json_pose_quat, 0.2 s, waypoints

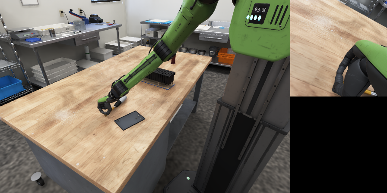R 297 -583 19, 15 1 -99, 29 -96 3, 0, tips 18 39 106, 19 51 108, 7 45 64, -10 42 57. Base. Camera 571 133 606, -53 -66 -54, -78 63 0
{"arm": {"position": [0.297, -0.583, 0.019], "rotation": [0.005, 0.986, 0.145, 0.077], "gripper": 0.000, "thumb": [0.018, 0.039, 0.106], "index": [0.019, 0.051, 0.108], "middle": [0.007, 0.045, 0.064], "ring": [-0.010, 0.042, 0.057]}, "base": [0.000, 0.000, 0.000]}

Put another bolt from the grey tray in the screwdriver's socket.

{"arm": {"position": [0.305, -0.579, 0.011], "rotation": [0.005, 0.987, 0.144, 0.078], "thumb": [0.018, 0.042, 0.104], "index": [0.020, 0.049, 0.106], "ring": [-0.010, 0.041, 0.058]}, "base": [0.000, 0.000, 0.001]}
